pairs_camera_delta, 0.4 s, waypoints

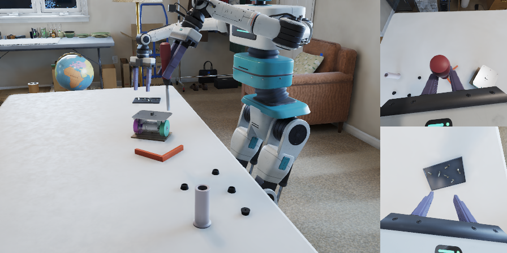R -259 -203 1969, -6 97 22, 90 15 -40, 64. L -85 -177 1228, -49 87 6, -44 -31 84, 30. Base. Camera 572, 0 -94 -34

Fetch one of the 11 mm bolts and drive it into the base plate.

R: position x=+0 y=+8 z=+5 rotation rx=+0.0 ry=+0.0 rz=+0.1 | L: position x=-47 y=-73 z=+141 rotation rx=-0.2 ry=+11.9 rz=+5.7 grip=-10 | base forward=+0 left=+0 turn_left=+0.0
